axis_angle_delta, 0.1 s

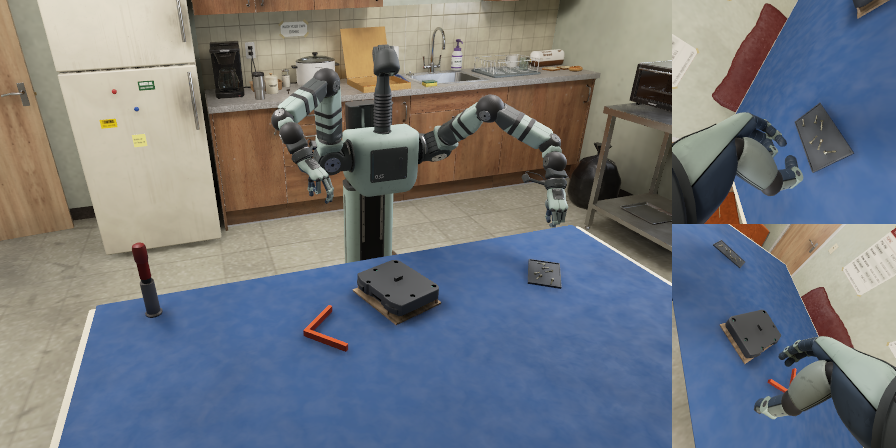R 415 -329 1038, 0 0 -100, 86 51 0, 60, tips 13 3 105, 20 75 105, 5 75 105, -8 34 56. L 562 385 896, -1 0 -100, -94 34 1, 9, tips 14 -24 91, 15 -55 92, 6 -36 63, -8 -34 55. Base. Camera 1745 -623 1615, -87 22 -44, 26 96 -3

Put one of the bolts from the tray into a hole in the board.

right position: 0.0 0.0 0.0; gripper: 6.0; thumb: 0.0 0.0 0.0; index: 0.0 0.0 0.0; middle: 0.0 0.0 0.0; ring: 0.0 0.0 0.0
left position: 0.1 0.0 -0.2; rotation: -0.04 -0.21 -0.98 1.0; gripper: 0.8; thumb: 0.0 0.0 0.0; index: 0.0 0.1 0.0; middle: 0.0 0.0 0.0; ring: 0.0 0.0 0.0
base: 0.0 0.0 0.0
